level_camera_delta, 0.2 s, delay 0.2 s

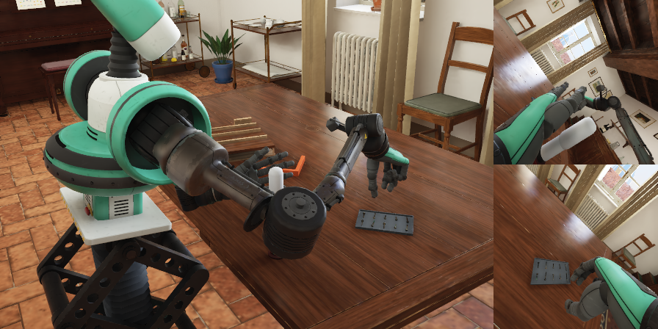R 304 553 1044, 0 100 1, 76 -1 65, 36, tips 14 21 124, 23 72 126, 6 72 126, -10 40 66, -21 39 59. L 36 502 1020, 74 -20 -64, -64 6 -76, 49, tips 69 -87 86, 35 -146 93, 5 -157 98, -23 -148 93, -50 -124 82. Base. Camera 706, -2 41 91, 100 4 0

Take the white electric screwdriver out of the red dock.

R500500500t500500500i500500500m500500500r500500500l499500500 L514494460500501500500i500500500r500500500l500500500 B500500500
